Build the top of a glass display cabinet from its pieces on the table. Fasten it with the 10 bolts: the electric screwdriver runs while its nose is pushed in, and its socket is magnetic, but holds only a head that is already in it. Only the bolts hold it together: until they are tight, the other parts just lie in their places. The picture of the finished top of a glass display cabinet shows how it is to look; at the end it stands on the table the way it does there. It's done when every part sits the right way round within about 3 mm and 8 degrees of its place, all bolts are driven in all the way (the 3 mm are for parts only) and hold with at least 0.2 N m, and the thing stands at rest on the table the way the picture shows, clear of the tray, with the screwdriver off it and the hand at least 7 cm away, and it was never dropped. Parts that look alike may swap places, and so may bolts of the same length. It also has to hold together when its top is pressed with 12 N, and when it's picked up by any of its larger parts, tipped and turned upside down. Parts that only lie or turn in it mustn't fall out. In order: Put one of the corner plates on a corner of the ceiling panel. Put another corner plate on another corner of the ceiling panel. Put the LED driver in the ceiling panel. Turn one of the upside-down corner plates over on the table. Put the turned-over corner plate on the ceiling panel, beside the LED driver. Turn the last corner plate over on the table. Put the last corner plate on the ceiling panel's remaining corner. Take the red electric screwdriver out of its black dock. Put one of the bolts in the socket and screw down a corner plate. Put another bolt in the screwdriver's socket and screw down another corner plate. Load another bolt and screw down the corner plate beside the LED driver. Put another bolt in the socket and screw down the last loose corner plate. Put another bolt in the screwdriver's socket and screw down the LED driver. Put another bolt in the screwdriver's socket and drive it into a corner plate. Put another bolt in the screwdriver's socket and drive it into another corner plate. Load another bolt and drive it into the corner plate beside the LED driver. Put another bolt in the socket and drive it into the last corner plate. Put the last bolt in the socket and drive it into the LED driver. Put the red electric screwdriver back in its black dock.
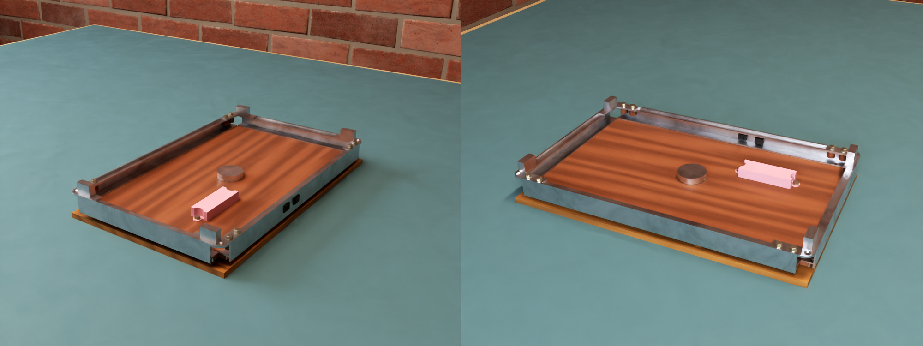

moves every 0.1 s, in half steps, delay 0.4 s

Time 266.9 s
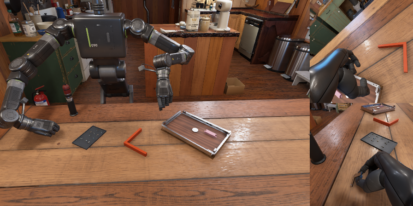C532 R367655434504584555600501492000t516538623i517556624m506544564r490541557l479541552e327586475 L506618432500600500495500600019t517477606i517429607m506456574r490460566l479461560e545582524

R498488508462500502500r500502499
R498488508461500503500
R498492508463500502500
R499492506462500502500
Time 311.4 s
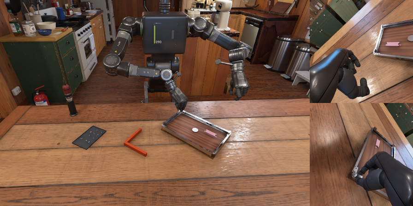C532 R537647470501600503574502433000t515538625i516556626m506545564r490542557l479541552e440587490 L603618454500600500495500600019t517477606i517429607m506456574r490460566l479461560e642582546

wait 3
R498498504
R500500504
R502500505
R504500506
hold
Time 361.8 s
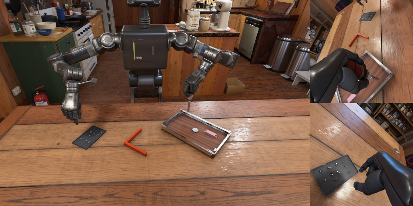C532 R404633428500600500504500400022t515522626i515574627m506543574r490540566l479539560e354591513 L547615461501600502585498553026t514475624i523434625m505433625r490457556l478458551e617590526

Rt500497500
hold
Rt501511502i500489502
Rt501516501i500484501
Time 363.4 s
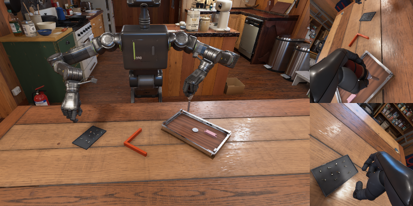C532 R404633428500600500504500400016t517524606i517566608m506543574r490540566l479539560e354591513 L547615461501600502585498553026t514475624i523434625m505433625r490457556l478458551e617590526

Rt500505497i501490495m500500497r500500497l500500498
Rt501511494i502487492l501500497
R495498497t501510496i502492495m500500497r500500497
R480496490t500498502i499508504m500500502r500500502l500500502
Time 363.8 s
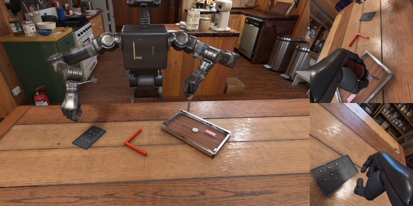C532 R404633428500600500504500400006t517531606i519560608m506543574r490540566l479539560e354591513 L547615461501600502585498553026t514475624i523434625m505433625r490457556l478458551e617590526

R466496484r500500502l500500502
R459496480t499495504m500500503
R462502482r500500501l500500501
R475510488r500500501
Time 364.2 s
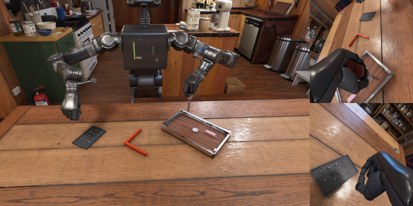C532 R404633427500600500504500400000t518538602i520551602m506543571r490540563l479539557e354591513 L547615461501600502585498553026t514475624i523434625m505433625r490457556l478458551e617590526

R487516494i499501500
hold
hold
hold
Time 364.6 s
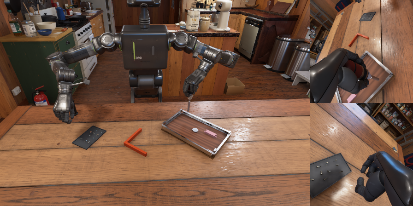C532 R396633423500600500504500400004t517533607i519560608m506543574r490540565l479539559e353589514 L547615461501600502585498553026t514475624i523434625m505433625r490457556l478458551e617590526

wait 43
R503502499501498498500
R512512493503490495500
R522524486503482490500
R533534478502476486500
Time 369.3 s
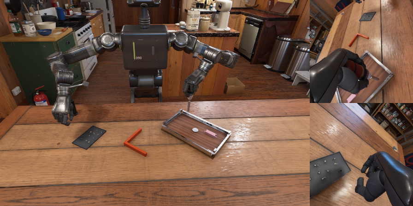C532 R396635423500600500504500400004t517533607i518561608m506543574r490540566l479539560e353590515 L547615461501600502585498553026t514475624i523434625m505433625r490457556l478458551e617590526

R536540475503472484500
R537542473503470484500
R534538474503472484500
R530532479502476486500
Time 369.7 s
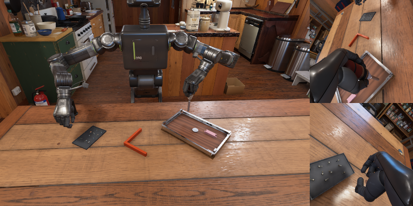C532 R399638421505600501512501401004t517533607i518561608m506543574r490540566l479539560e354592513 L547615461501600502585498553026t514475624i523434625m505433625r490457556l478458551e617590526

R526526483502480487500 Lt502470489
R521520488501484489500
R516514490502488492500
Lt503470489
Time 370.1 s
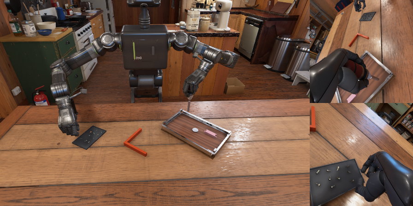C532 R406647416515599506531501405004t517533607i518561608m506543574r490540566l479539560e359599508 L547615461501600502585498553026t514475624i523434625m505433625r490457556l478458551e617590526

hold
hold
hold
hold
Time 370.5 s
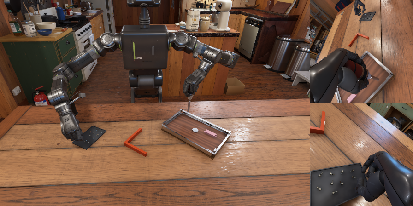C532 R410651414521597510541500409004t517533607i518561608m506543574r490540566l479539560e363603504 L547615461501600502585498553026t514475624i523434625m505433625r490457556l478458551e617590526

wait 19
Lt504470489
hold
hold
Lt503470489
hold
R505508503498504499500
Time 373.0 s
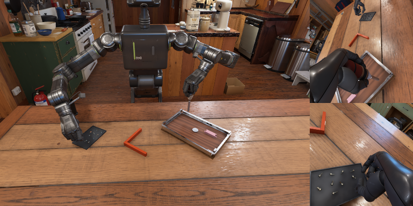C532 R410651414520597510541500409004t517533607i518561608m506543574r490540566l479539560e363603503 L547615461501600502585498553026t514475624i523434625m505433625r490457556l478458551e617590526

R510522507498512499500
R512532508500514500500
R506532505
R504522502
hold
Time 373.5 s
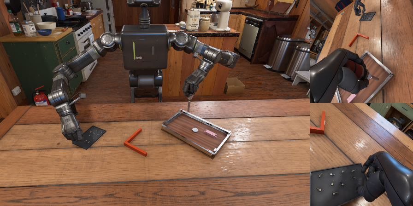C532 R411652414521597509539500408004t517533607i518561608m506543574r490540566l479539560e363604504 L547615461501600502585498553026t514475624i523434625m505434625r490457556l478458551e617590526

hold
hold
hold
hold
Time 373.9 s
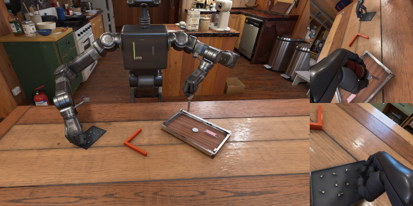C532 R412658414521597508534500406004t517533607i518561608m506543574r490540566l479539560e364606505 L547615461501600502585498553026t514475624i523434625m505434625r490457556l478458551e617590526

R499502502
R499508502
R499510502
R500508500
hold
Lm501515493
R499504502
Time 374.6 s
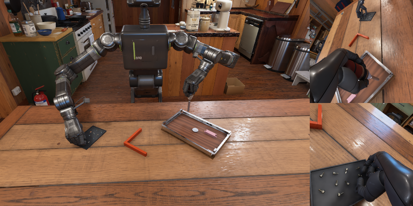C532 R412659414521597508534500406004t517533607i518561608m506543574r490540566l479539560e364607505 L547615461501600502585498553026t514475624i523434625m505434625r490457556l478458551e617590526

Rt500502500i500498500 Lm500515493
Rt500505500i500495500
hold
Ri501495501
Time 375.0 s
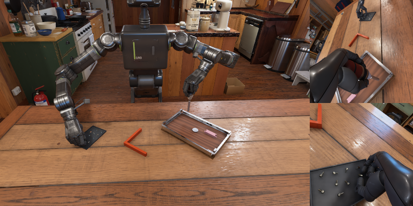C532 R412659414521597508534500406004t517533606i518561608m506543574r490540566l479539560e364607505 L547615461501600502585498553026t514475624i524434625m507433625r490457556l478458551e617590526

R501502503i501496501
Ri501496501
R501502503500500500500t500501501i500496500
Rt500502501
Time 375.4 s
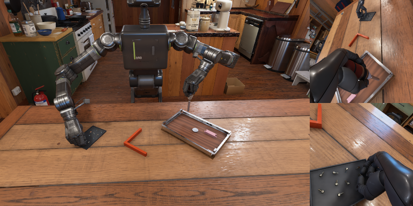C532 R412659414521597508534500406000t518537606i518557607m506543574r490540566l479539560e364607505 L547615461501600502585498553026t514475624i524434625m507433625r490457556l478458551e617590526

Rt500503501
R499504502t500499500
Rt501505497i502493496m500500499r500500499l500500499
Rt502511492i503488491m500500497r500500497l500500497e511520505
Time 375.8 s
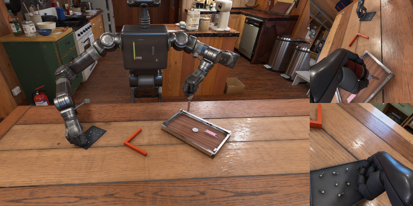C532 R412659414521597507534499406000t518539606i519552608m506543574r490540566l479539560e364607505 L547615461501600502585498553026t514475624i524434625m507433625r490457556l478458551e617590526

Rt502516490i503485489
R501502503m500500497r500500497l501500497
R499498502i503485489m500500497r500500497l501501497
R499494502m500500497
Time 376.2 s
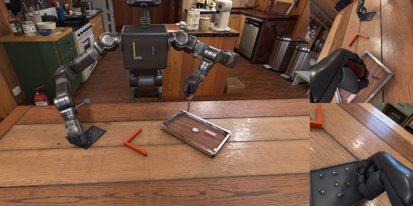C532 R412659414521597507534499406000t518539606i520552608m506543573r490540565l479539559e364607505 L547615461501600502585498553026t514475624i524434625m507433625r490457556l478458551e617590526

R497486501m500500497r500500497l500500498
R499476502m500500497r500501497l500500498
R499468502m500500497l500500498
R499466502m500500497r500501498l500501498
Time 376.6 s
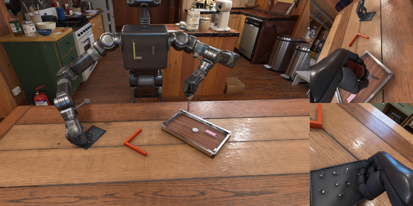C532 R412659414521597507534500406000t518539606i519552608m507543569r490540561l479540555e365609506 L547615461501600502585498553026t514475624i524434625m507433625r490457556l478458551e617590526

R497470501r500501498
Rm500501498l500501499 Lt504470489
Rr500501499
Rr500501499l500501499
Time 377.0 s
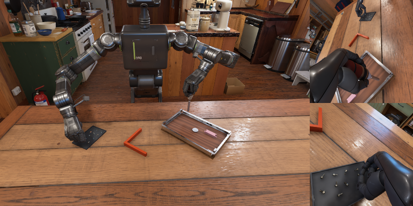C532 R412655415521597507534500406000t518539606i519552608m507543566r490541558l479540553e364608506 L547615461501600502585498553026t514475624i524434625m507433625r490457556l478458551e617590526

Rm500501499
Rr499501499
hold
Lt503470489
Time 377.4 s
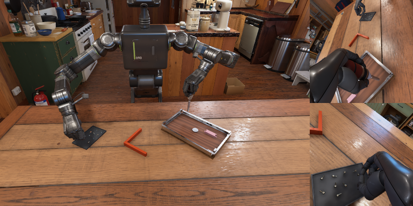C532 R412652415521597507534500406000t518539606i519552608m507544563r490542557l479541552e364606506 L547615461501600502585498553026t515475624i524434625m507434625r490457556l478458551e617590526

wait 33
Li498515496
hold
hold
hold
Lt502471489i497514495m499514493
Lt502472490
R500488500501500498500 L494490499
R500466500503500495500 L480476495498500504500i498514496
R508452502504498487500 L459466489494500508500
R525456508509494477500 L433464483491502514500t503471490
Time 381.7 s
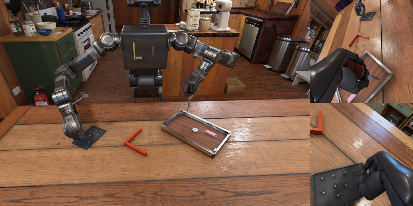C532 R412652415521597507534500406000t518539606i519552608m507545563r489543556l478542551e364606506 L547615461501600502585498553026t515475624i523434625m506434625r490457556l478458551e617590526

R541466515512492470500 L413468478490502515500
R549470517515492465500 L403468476490502517500
R553472519517492464500 L401466475490500517500
R553474519516492466500 L403464476489500519500
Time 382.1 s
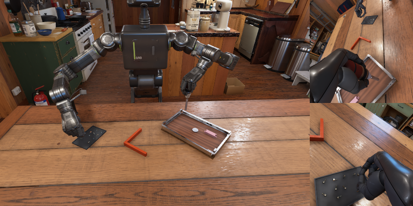C532 R413646415527596510535500406000t518539606i519552608m507545563r489543556l478542551e363605505 L542611459497600500585502553026t515475624i523434625m506434625r490457556l478458551e615592522

R555472520515492465500 L404464474489500519500
R556474518515492465500 L402466473487502518500
R557474516516492466500 L402466473487502518500
R557472516518490467500 L402466473487502518500
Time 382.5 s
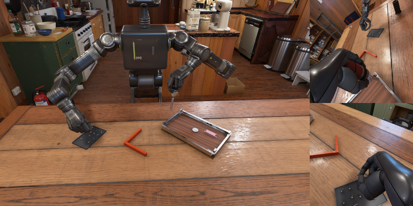C532 R424640419547586522540501408000t518539606i519552608m507545563r489543556l478542551e365607503 L522605454486599493584515552026t515475624i523434625m506434625r490457556l478458551e607599508

R557472516518490467500 L402466473489500519500
R557474516517492468500 L401466475489500519500
R550476515516494472500 L402466477489502519500t502471490m500514494
R544480514514494476500 L407466477487502518500
